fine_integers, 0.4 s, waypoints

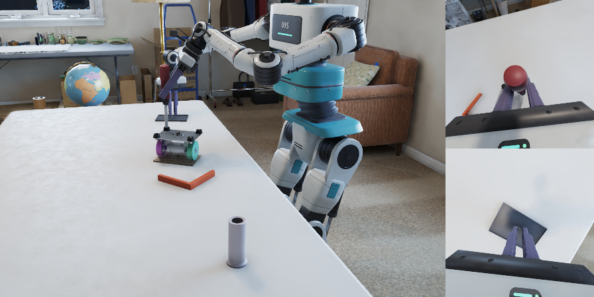R 434 -510 30, 0 1 -100, -100 2 0, 14. L 594 -67 228, 56 -15 -81, -26 -97 0, 30. Base. Camera 981 1400 572, -36 -87 -34, -92 39 0
43408,-51012,3047,-21968,22343,47,1372,59446,-6718,22826,28926,-3827,9300,3019,0,0,0

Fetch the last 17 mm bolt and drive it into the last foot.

43350,-50891,3044,-27219,15530,59,1272,59461,-6697,22297,28956,-3837,9234,0,-14,-12,-4
